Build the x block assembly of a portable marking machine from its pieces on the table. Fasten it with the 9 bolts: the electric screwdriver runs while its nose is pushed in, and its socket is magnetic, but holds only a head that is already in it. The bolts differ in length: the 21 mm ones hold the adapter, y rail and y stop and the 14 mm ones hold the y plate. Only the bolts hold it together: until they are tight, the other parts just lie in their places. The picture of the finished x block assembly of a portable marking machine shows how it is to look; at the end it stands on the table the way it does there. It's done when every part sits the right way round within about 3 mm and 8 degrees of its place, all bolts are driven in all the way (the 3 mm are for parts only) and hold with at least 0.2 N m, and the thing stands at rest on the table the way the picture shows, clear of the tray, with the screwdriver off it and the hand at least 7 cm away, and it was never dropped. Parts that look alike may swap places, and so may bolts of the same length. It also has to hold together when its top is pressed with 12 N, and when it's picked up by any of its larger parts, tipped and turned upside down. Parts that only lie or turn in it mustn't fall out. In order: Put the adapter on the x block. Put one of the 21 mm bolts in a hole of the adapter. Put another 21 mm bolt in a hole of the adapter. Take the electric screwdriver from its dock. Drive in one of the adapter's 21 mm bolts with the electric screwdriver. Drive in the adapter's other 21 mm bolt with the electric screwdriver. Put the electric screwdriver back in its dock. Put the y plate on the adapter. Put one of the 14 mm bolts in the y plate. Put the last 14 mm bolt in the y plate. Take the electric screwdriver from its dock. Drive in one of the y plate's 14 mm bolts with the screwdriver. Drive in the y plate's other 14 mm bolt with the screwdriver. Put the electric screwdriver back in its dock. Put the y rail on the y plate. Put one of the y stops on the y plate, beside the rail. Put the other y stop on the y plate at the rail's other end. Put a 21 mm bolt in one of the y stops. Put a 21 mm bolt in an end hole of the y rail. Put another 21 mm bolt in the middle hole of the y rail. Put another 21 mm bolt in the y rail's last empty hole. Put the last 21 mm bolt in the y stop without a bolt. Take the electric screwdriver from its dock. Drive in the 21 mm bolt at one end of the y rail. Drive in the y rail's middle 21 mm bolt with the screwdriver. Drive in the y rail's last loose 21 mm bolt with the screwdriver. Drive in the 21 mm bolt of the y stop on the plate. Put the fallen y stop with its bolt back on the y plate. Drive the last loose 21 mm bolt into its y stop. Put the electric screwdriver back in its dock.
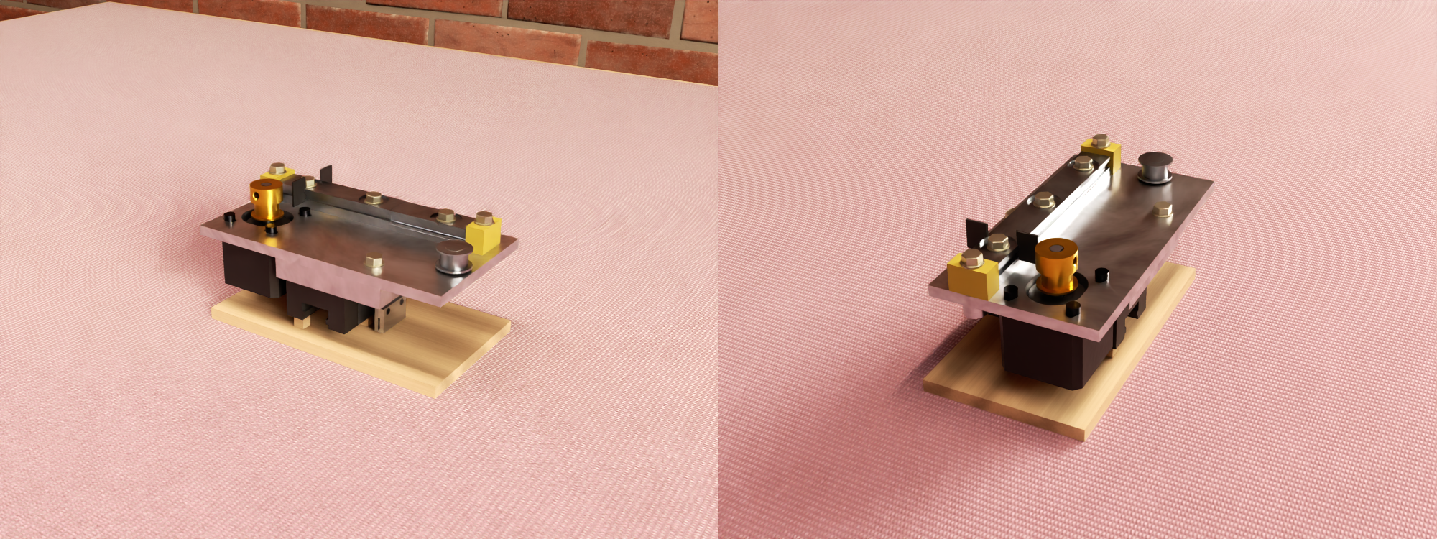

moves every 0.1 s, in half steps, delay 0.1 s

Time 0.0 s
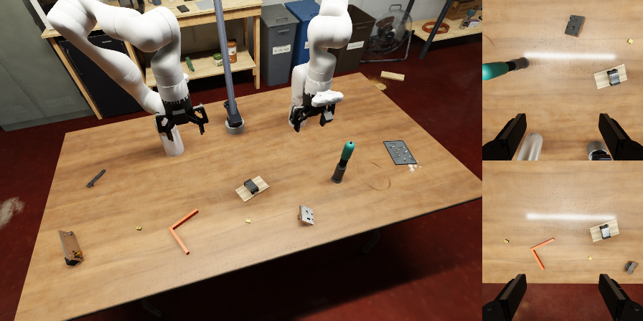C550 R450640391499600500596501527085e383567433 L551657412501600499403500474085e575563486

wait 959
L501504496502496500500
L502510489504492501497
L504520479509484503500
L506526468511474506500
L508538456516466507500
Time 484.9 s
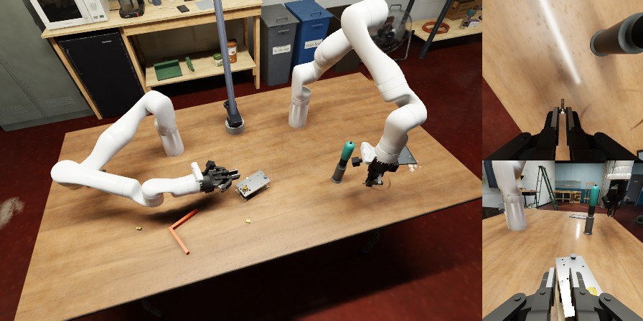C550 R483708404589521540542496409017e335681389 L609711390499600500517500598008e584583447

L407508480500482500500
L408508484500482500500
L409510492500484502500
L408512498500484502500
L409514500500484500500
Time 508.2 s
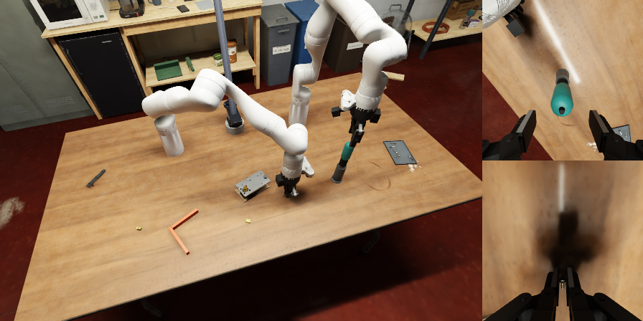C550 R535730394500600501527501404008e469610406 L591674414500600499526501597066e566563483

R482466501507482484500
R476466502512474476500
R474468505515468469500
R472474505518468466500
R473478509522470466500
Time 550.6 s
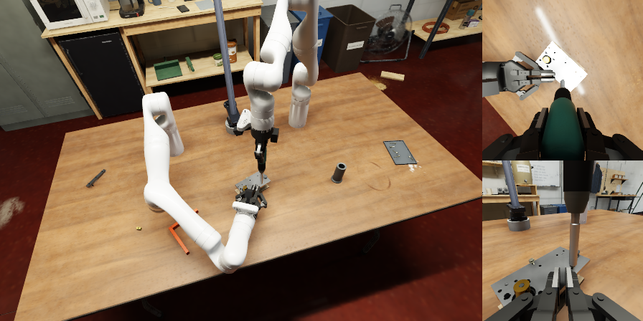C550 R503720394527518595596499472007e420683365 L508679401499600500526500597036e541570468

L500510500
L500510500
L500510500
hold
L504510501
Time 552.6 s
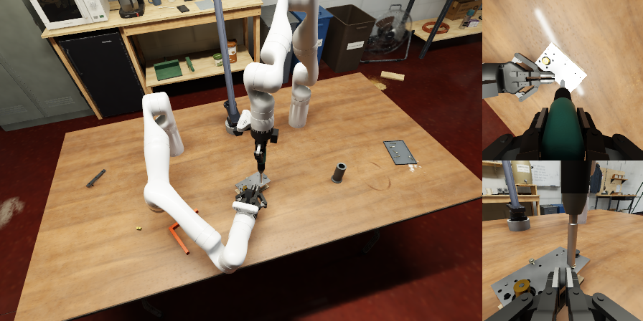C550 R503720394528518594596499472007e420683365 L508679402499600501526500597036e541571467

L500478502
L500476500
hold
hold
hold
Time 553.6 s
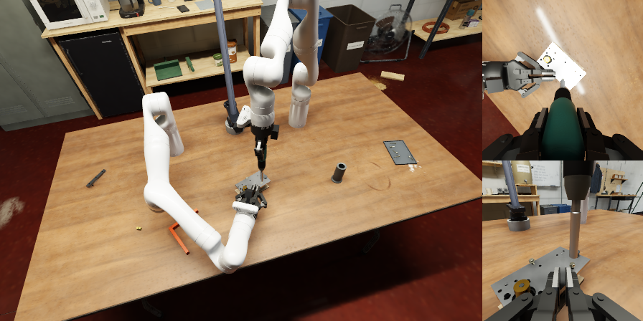C550 R503720394527518595596499472007e420683365 L508676402499600499526501597036e541570469

hold
hold
hold
hold
hold
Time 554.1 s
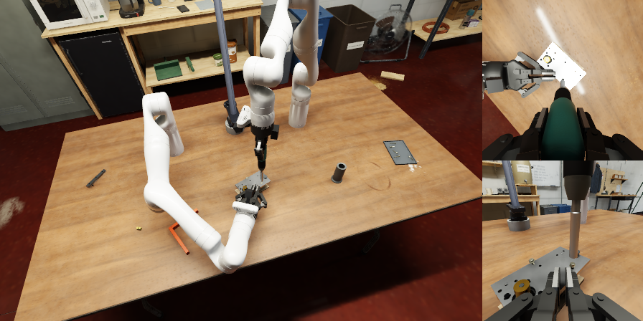C550 R503720394527518595596499472007e420683365 L508676402499600499526501597036e541570469

hold
hold
hold
hold
hold
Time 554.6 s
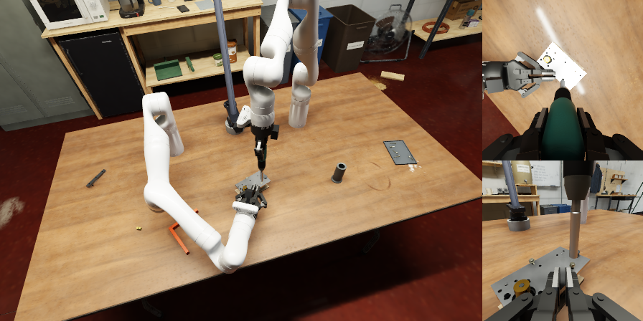C550 R503720394527518595596499472007e420683365 L508676402499600499526501597036e541570469

hold
hold
hold
hold
hold
hold
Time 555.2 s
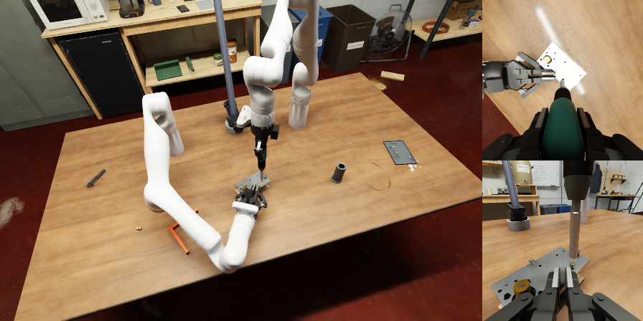C550 R503720394527518595596499472007e420683365 L508676402499600499526501597036e541570469

hold
hold
hold
hold
hold
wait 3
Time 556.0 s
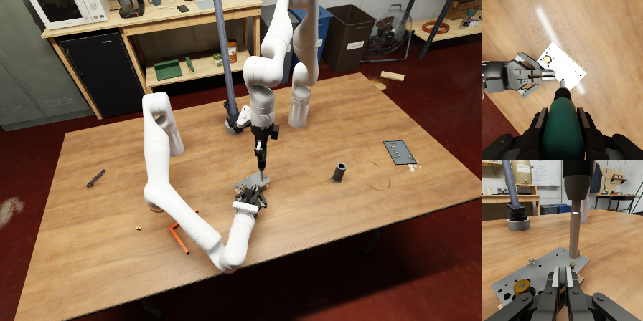C550 R503720394527518595596499472007e420683365 L508676402499600499526501597036e541570469

hold
hold
hold
hold
hold
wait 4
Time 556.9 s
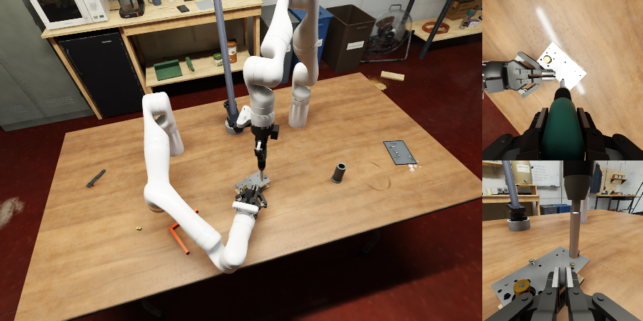C550 R503720394527518595596499472007e420683365 L508676402499600499526501597036e541570469

hold
hold
hold
hold
hold
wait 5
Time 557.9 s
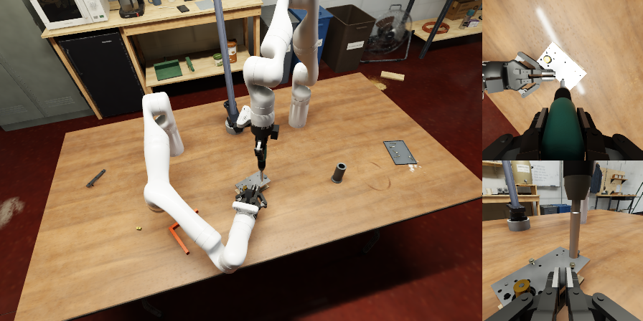C550 R503720394527518595596499472007e420683365 L508676402499600499526501597036e541570469

hold
L500500500
L500502500
L500508500
L498512500
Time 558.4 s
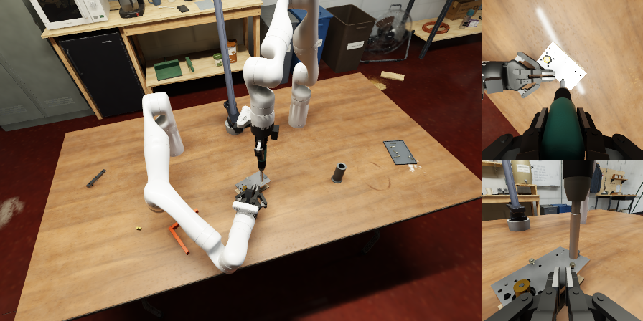C550 R503720394527518595596499472007e420683365 L508676402499600499526501597036e541570469

L498512502
L498510500
L500508498
L500506498
hold
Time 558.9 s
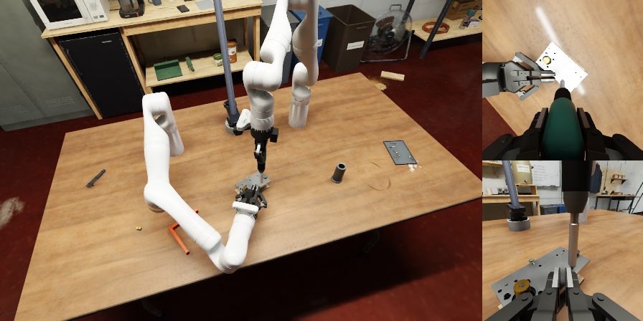C550 R503720394527518595596499472007e420683365 L508679402499600499526501597036e541570468

hold
hold
hold
hold
hold
L500502502
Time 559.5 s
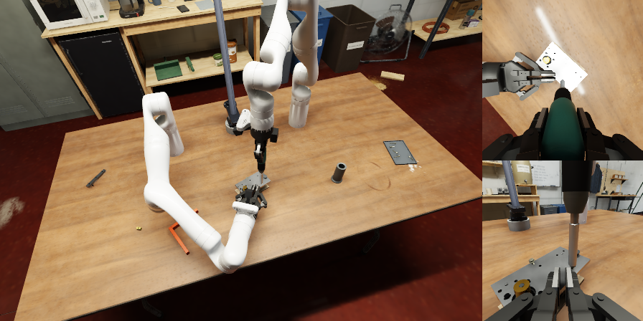C550 R503720394527518595596499472007e420683365 L508679402499600500526501597036e541570468

L500498502
L502496502
L502496502
L502498502
L502500502
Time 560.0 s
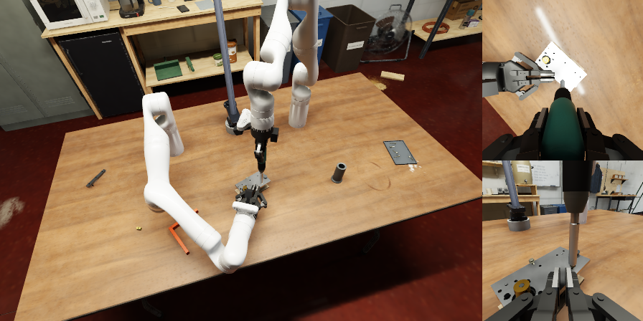C550 R503720394527518595596499472007e420683365 L508679402499600500526501597036e541570468

L502502502
hold
L500502500
hold
hold
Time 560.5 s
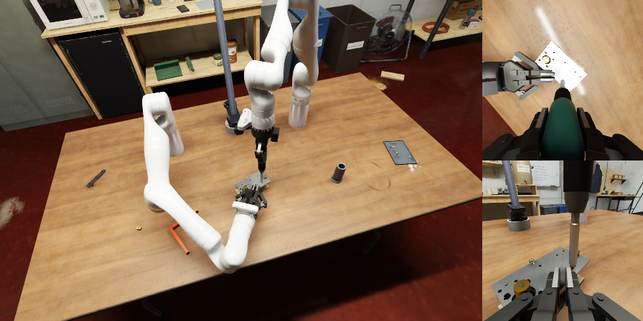C550 R503720394527518595596499472007e420683365 L509679402499600499526501597036e541570469

hold
L500500502
L500498502
L498496500
hold
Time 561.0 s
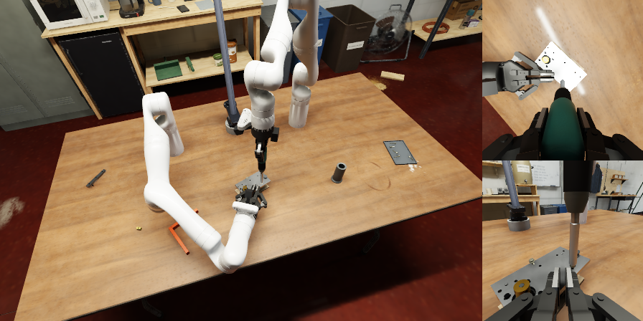C550 R503720394527518595596499472007e420683365 L509679402499600499526501597036e541570469

L498500498
L498504498
L500504500
hold
hold
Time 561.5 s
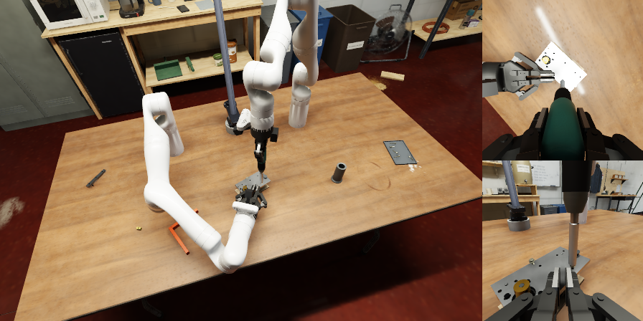C550 R503720394527518595596499472007e420683365 L508679402499600499526501597036e541570468

hold
hold
hold
hold
L500506500
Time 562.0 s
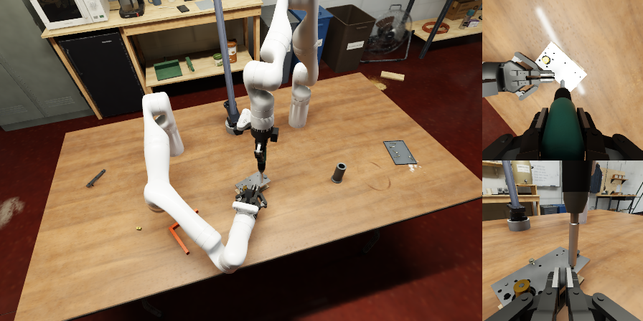C550 R503720394527518595596499472007e420683365 L508679402499600499526501597036e541570469

L500510500
L500512500
hold
L500510502
L500512500
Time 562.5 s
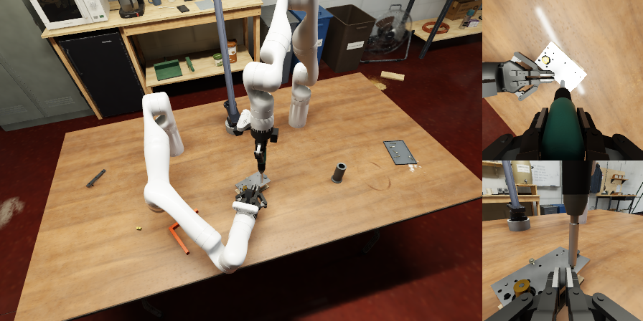C550 R503720394527518595596499472007e420683365 L508680402499600500526501597036e541570468

hold
L500510500
L500508502
L500512502
hold
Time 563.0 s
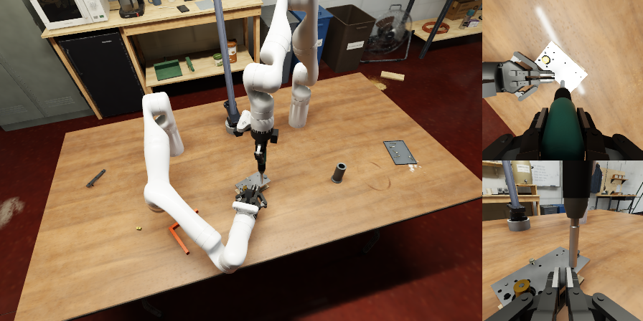C550 R503720394527518595596499472007e420683365 L508680402499600499526501597036e540570468

hold
hold
L500510502
hold
hold
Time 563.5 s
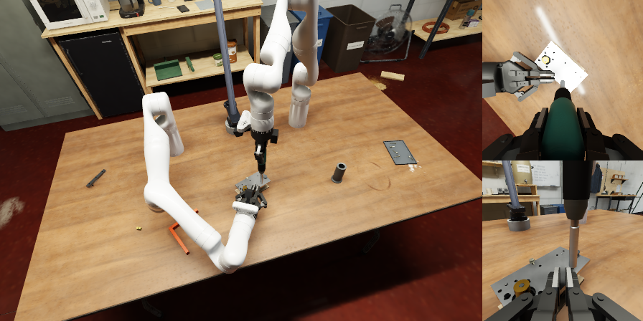C550 R503720394527518595596499472007e420683365 L508681402499600499526501597036e541570468

hold
hold
L498510500
L498512500
hold
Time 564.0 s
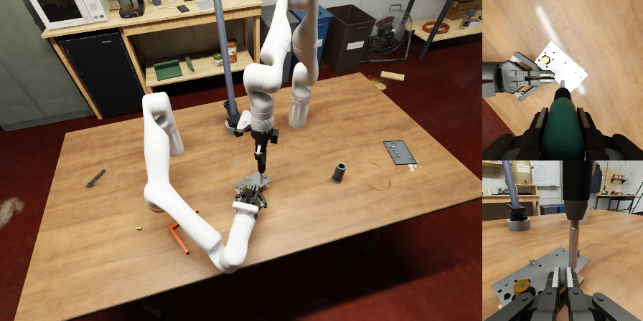C550 R503720394527518595596499472007e420683365 L508681402499600499526501597036e541570468

L500512502
hold
hold
L500512500
hold
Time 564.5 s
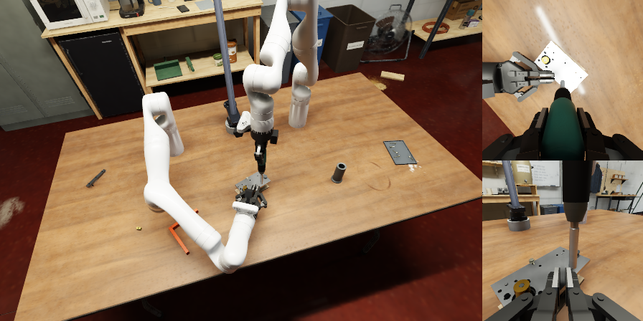C550 R503720394527518595596499472007e420683365 L508681402499600499526501597036e540571468

hold
L500512500
hold
hold
L500512500
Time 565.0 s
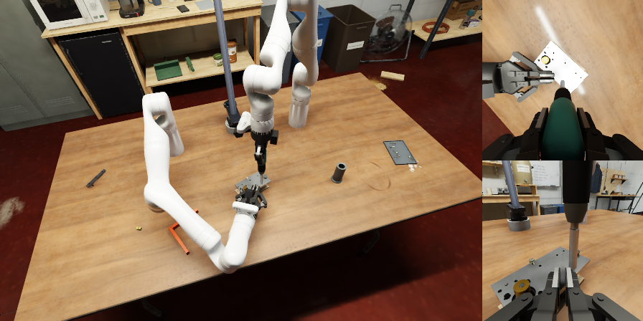C550 R503720394527518595596499472007e420683365 L508682402499600500526501597036e540571467

hold
hold
hold
hold
hold
